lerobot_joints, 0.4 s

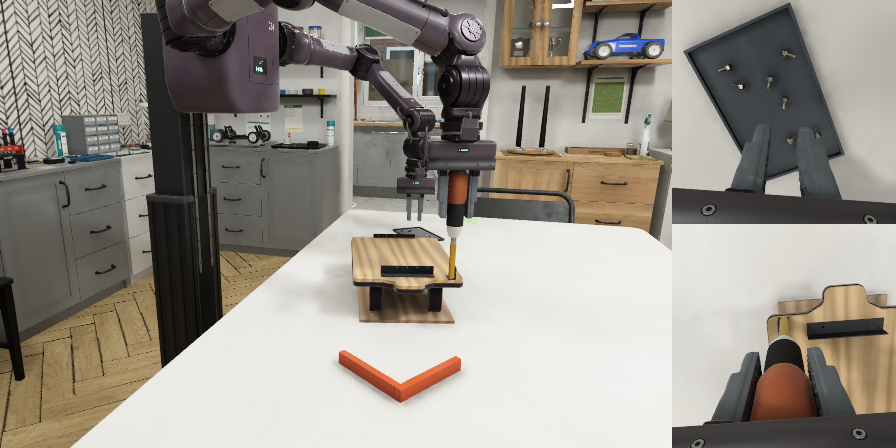R joints 102 28 -126 64 -66 21 22, 607 -264 211, 1 -1 -100, -96 -27 0, 35. L joints 84 51 -122 86 -53 -1 -136, 468 324 57, 0 0 -100, -99 -15 0, 20. Torso joints 806. Base. Camera 634 -1108 395, -27 93 -25, 96 28 1
{"right_j1.pos": 101.5, "right_j2.pos": 28.1, "right_j3.pos": -125.6, "right_j4.pos": 64.3, "right_j5.pos": -66.3, "right_j6.pos": 21.2, "right_j7.pos": 22.0, "right_grip.pos": 31, "left_j1.pos": 83.9, "left_j2.pos": 50.7, "left_j3.pos": -122.0, "left_j4.pos": 86.0, "left_j5.pos": -52.8, "left_j6.pos": -1.5, "left_j7.pos": -135.6, "left_grip.pos": 18, "t1.pos": 806.2, "forward.pos": 0.0, "left.pos": 0.0, "turn_left.pos": 0.0}

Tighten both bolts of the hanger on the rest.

{"right_j1.pos": 101.3, "right_j2.pos": 27.9, "right_j3.pos": -125.6, "right_j4.pos": 63.7, "right_j5.pos": -66.2, "right_j6.pos": 21.6, "right_j7.pos": 21.6, "right_grip.pos": 0, "left_j1.pos": 83.9, "left_j2.pos": 50.6, "left_j3.pos": -122.0, "left_j4.pos": 85.7, "left_j5.pos": -52.9, "left_j6.pos": -1.3, "left_j7.pos": -135.6, "left_grip.pos": 18, "t1.pos": 806.2, "forward.pos": 0.0, "left.pos": -0.1, "turn_left.pos": 0.0}
